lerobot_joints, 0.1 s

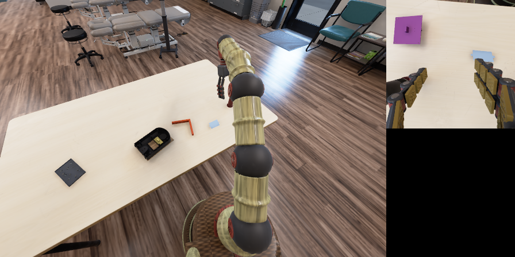R joints 7 48 5 46 -10 98 -36, 730 -128 197, -32 -14 -94, -49 87 4, 84. Torso joints 71. Base. Camera 53 181 793, 58 -8 -81, -13 -99 0
{"j1.pos": 6.7, "j2.pos": 48.3, "j3.pos": 5.1, "j4.pos": 46.2, "j5.pos": -9.6, "j6.pos": 97.7, "j7.pos": -36.0, "grip.pos": 64, "t1.pos": 71.0, "forward.pos": 0.0, "left.pos": 0.0, "turn_left.pos": 0.0}

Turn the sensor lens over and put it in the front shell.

{"j1.pos": 3.6, "j2.pos": 52.0, "j3.pos": 5.6, "j4.pos": 45.2, "j5.pos": -11.7, "j6.pos": 101.9, "j7.pos": -30.3, "grip.pos": 68, "t1.pos": 71.0, "forward.pos": 0.0, "left.pos": -0.1, "turn_left.pos": 0.0}
